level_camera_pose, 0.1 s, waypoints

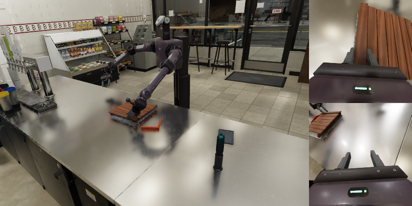R -558 653 1952, 4 53 -85, -98 19 8, 60. L -233 697 1307, -51 69 51, 56 -19 81, 37. Base. Camera 751, -2 42 91, 100 6 0
R361663738504553415402519508060 L442674577449569551556481581037 B500500500

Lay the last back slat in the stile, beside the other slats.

R361663738505553415402521508060 L442674577449569551556481581044
